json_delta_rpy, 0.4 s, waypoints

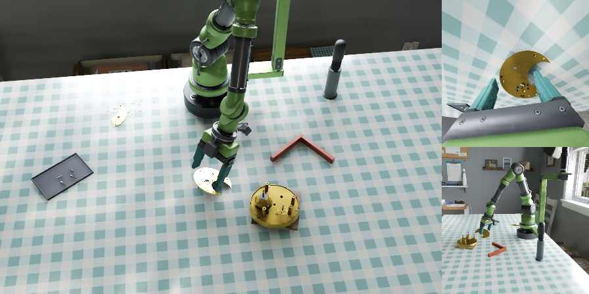R 325 -38 800, 20 -35 -92, 73 68 -10, 76. Camera 1229 -98 1974, -64 7 -76, 11 99 0

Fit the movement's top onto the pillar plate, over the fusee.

{"arm": {"position": {"x": 2.4, "y": -2.5, "z": -6.6}, "rotation": {"roll": 0.0, "pitch": 0.0, "yaw": -0.1}}}
